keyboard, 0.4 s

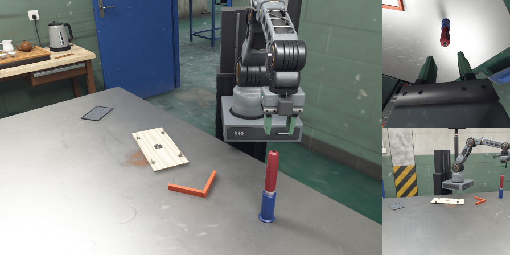R 218 408 766, 0 100 1, 100 0 -2, 46. Base. Camera 1477, -1 47 88, 100 2 0

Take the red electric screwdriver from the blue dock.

> a1 f18 w2
